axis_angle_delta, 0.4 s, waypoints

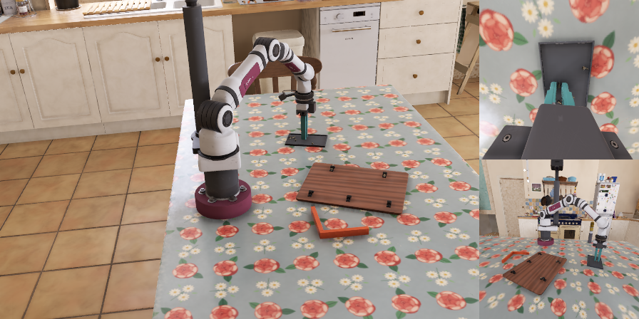R 312 414 17, 0 1 -100, -41 -91 -1, 10. Camera 45 -1306 819, 1 89 -46, 100 -4 -7

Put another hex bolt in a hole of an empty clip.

position: -0.1 -0.1 2.4; rotation: -0.53 -0.85 0.00 3.2
